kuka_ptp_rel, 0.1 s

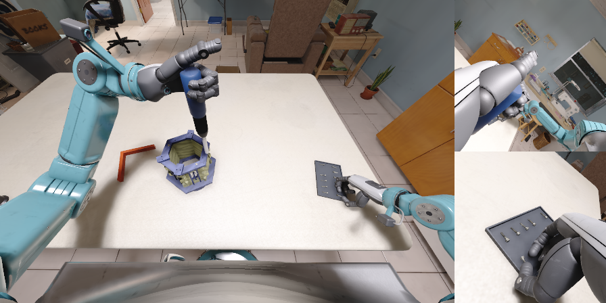R joints -32 45 27 124 58 -53 2, 344 -393 4, -2 16 -99, 100 10 0, 4, tips 18 33 107, 18 61 108, 7 44 74. L joints 51 27 -24 114 120 -69 51, 366 29 381, -77 -63 1, -63 77 5, 0, tips 66 -94 79, 21 -45 80, 5 -41 77. Torso joints 243. Base. Head 0 55. Camera 167 0 526, 57 0 -82, 0 -100 0

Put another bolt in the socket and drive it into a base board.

R: PTP_REL {A1 0.09, A2 -0.01, A3 -0.18, A4 -0.17, A5 -0.04, A6 0.12, A7 -0.08}
